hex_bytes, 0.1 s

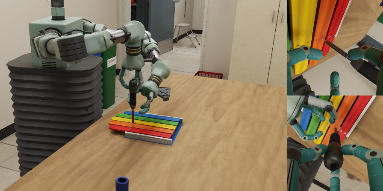R -35 436 1327, 0 99 16, -34 15 -93, 28, tips 0 -25 144, 18 10 143, -18 11 143. L -14 562 1384, -46 59 -67, 55 -40 -73, 50, tips 0 33 134, 28 -16 134, -28 -17 134. Base. Camera 1421, 1 34 94, 100 -2 0

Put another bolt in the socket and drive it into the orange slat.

7FC807808800800800E80800800800800800800800800800800800800800800800A5A800800800800800800800800800800800800
